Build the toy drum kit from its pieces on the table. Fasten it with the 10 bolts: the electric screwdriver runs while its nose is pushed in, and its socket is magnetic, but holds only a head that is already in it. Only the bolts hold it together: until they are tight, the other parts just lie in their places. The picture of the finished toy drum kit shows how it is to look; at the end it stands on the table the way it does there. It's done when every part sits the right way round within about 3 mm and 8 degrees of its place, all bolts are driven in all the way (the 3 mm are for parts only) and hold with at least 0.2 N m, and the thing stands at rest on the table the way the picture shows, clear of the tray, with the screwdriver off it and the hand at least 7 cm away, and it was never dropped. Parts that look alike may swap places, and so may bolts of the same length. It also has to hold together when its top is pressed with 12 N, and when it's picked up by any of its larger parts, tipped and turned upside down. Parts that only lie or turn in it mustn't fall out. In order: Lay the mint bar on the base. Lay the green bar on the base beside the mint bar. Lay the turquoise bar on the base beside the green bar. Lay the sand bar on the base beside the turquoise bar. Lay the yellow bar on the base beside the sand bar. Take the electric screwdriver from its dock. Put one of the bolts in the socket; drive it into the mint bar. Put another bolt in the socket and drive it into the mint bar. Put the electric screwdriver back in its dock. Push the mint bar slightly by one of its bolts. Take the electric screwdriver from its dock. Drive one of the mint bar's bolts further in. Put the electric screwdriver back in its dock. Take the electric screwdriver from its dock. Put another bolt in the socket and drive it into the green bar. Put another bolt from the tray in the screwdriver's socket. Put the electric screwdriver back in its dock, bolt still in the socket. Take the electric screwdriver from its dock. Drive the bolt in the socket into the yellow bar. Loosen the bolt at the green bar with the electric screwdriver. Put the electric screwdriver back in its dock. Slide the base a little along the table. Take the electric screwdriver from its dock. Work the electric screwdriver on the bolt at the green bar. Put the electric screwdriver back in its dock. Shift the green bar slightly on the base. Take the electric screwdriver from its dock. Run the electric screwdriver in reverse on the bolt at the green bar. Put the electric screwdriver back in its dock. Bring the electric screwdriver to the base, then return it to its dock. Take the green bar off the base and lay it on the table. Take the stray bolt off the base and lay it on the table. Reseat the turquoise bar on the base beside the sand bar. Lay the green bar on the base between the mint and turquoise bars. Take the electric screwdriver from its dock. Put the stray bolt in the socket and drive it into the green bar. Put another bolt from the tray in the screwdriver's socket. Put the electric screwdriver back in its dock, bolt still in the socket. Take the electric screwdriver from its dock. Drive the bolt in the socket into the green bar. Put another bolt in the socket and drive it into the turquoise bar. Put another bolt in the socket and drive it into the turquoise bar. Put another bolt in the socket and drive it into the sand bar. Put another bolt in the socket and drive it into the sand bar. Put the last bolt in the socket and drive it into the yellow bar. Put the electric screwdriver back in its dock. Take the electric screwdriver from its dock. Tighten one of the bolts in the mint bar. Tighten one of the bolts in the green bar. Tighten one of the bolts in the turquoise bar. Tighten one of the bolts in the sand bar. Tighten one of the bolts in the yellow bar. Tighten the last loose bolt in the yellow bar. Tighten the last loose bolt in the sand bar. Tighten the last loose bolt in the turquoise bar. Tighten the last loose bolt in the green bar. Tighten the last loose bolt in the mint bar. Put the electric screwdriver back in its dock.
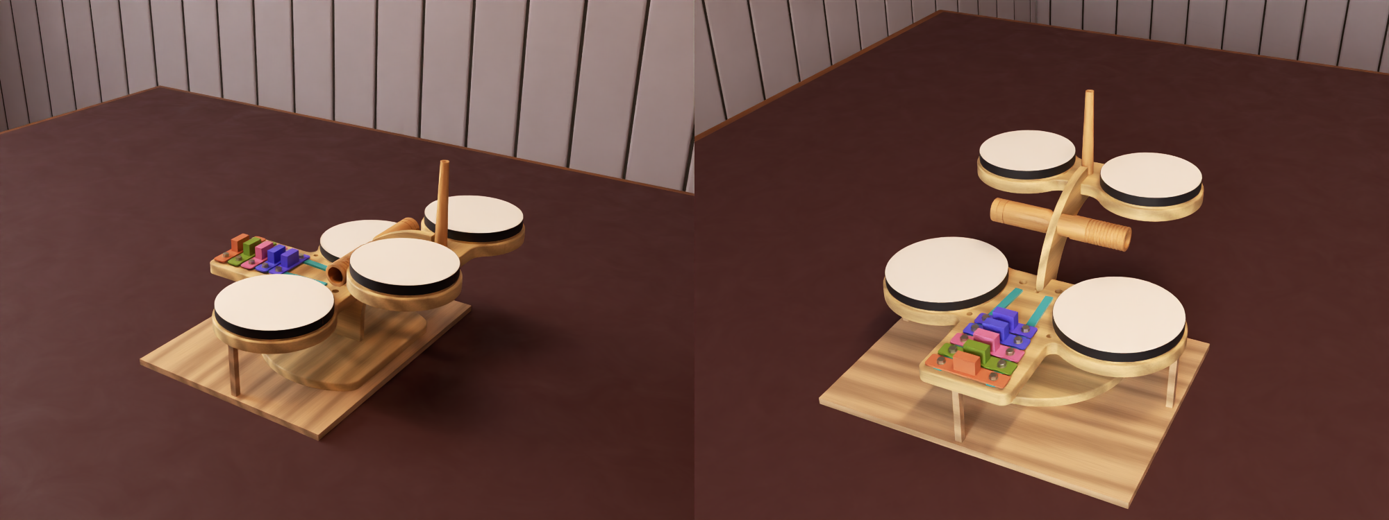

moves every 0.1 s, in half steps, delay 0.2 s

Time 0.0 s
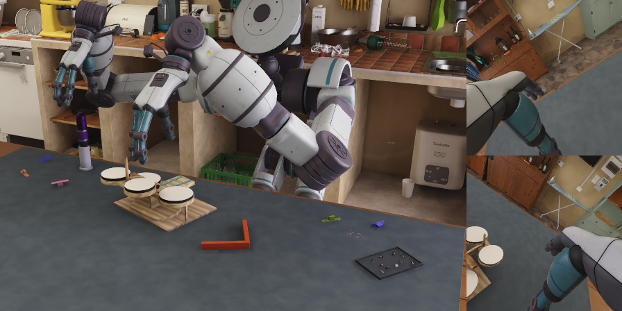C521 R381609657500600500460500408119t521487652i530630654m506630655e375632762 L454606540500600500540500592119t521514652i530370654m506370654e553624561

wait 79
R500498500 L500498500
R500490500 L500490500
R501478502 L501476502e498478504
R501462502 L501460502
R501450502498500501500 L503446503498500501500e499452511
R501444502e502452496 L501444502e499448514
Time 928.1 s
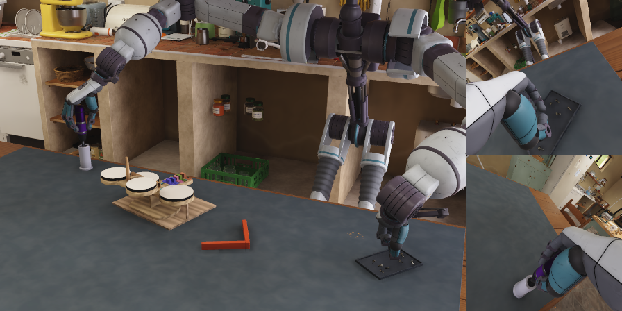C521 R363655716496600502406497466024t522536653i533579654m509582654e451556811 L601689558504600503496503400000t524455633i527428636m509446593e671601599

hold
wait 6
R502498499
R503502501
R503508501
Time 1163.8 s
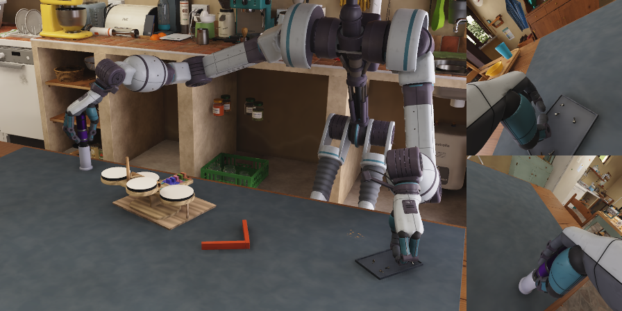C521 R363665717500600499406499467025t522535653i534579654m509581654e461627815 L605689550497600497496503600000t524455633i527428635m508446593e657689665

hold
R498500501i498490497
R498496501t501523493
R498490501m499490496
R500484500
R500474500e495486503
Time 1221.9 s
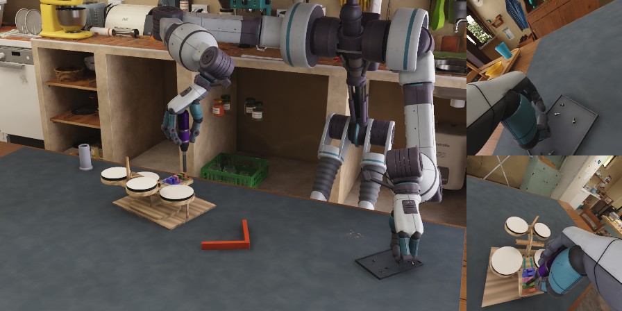C521 R461642651501600501405501470025t522535653i534579654m509581654e438570763 L605689550497600497496503600000t524455633i527428635m508446593e658689665

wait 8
Re502488499
Re502472496 Le501504497
Rt500521493e504460495
Re506462494
Re506454494
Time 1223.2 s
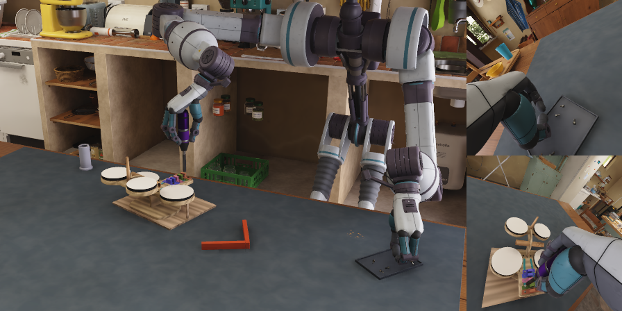C521 R461643651501600501405501470025t522535653i534579654m509581654e439566762 L605690551497600498496502600000t524455633i527428635m508446593e658689665

R501500502t501523493m500488495e507458493 Le500502500
Rt501524493i498489497m500487495e508452490
Rt501525493e510456489
Rm499487495e513448490
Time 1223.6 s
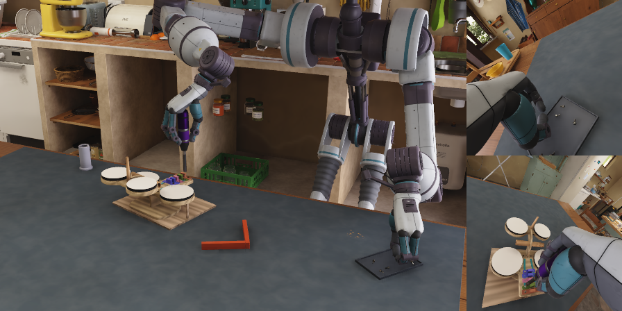C521 R461643651501600501405501470025t521535653i534579654m509581654e440557761 L605689551497600497496502600000t524455633i527428635m508446593e658689665

Rt501524493e513450487
Rt501523493i498490497m499488495e515446486
Rt501522493e518444484
Rt501521494e520444483
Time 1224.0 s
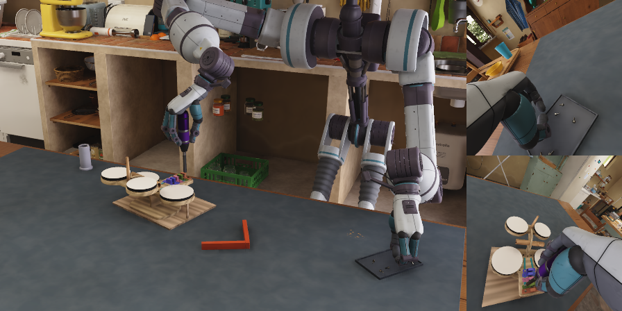C521 R461642651501600501405501470025t521535653i533579654m508581654e443546758 L605688550497600497496503600000t524455633i527428635m508446593e658689665

Re522442482
Re526436477
Ri499491497e524446478
hold
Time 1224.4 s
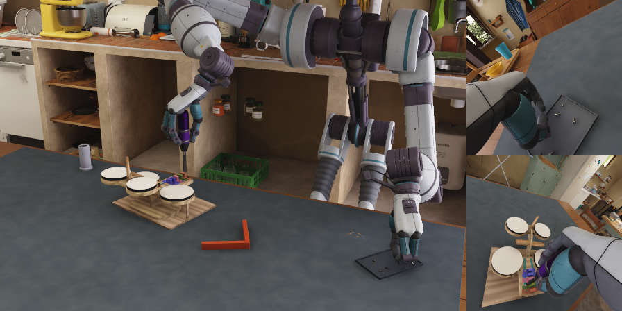C521 R461642651501600501405501470025t521535653i533579654m508581654e447535754 L605689550497600497496503600000t524455633i527428635m508446593e658689665

Rm500489496
hold
hold
hold
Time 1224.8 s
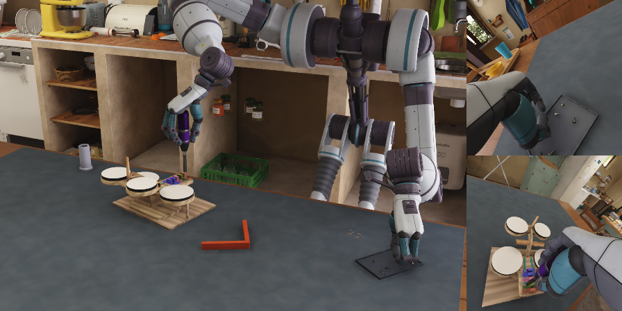C521 R461642651501600501405501470025t521535653i534579654m508581654e449531753 L605689550497600497496503600000t524455633i527428635m508446593e658689665

hold
hold
R500494500
R500490500
R502482503500498500500
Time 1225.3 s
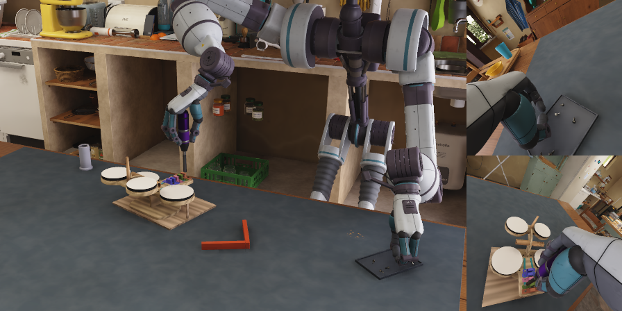C521 R461642651501600501405501470025t521535653i534579654m509581654e449531753 L605689550497600497496503600000t524455633i527428635m508446593e658689665

R505476508500494500500
R506470517498484501500
R505470527500474500500
R504472537500464500500
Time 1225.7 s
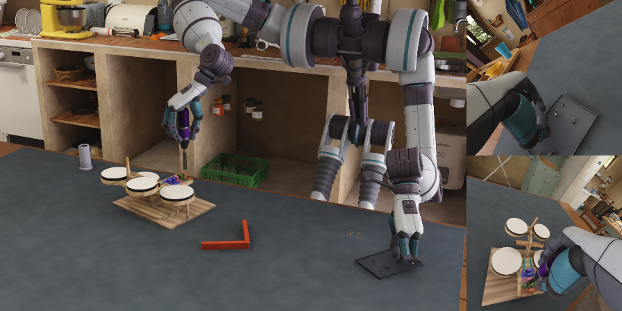C521 R461638652501600501406501467025t521535653i534579654m509581654e449531758 L605689550497600497496503600000t524455633i527428635m508446593e658689665

R508476542500458500500
R508476547500452500500
R510478550500450500500t502521494e496578630
R511482548500454500500
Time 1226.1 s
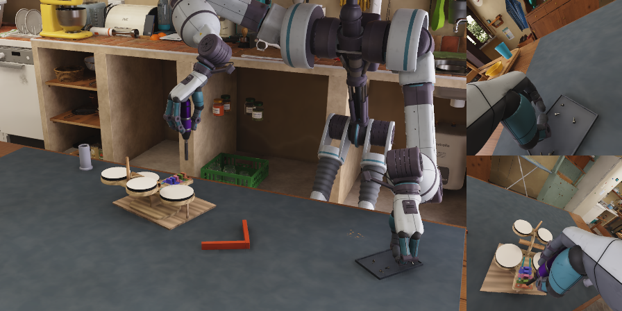C521 R463633661500600501421500439025t521535653i534579654m509581654e447539780 L605689550496600497496503600000t524455633i527428635m508446593e658689665

R505486539499462498500
R501488532499470498500
R501492528502474499500t501521494
R503494524502478499500i498490497e501664539
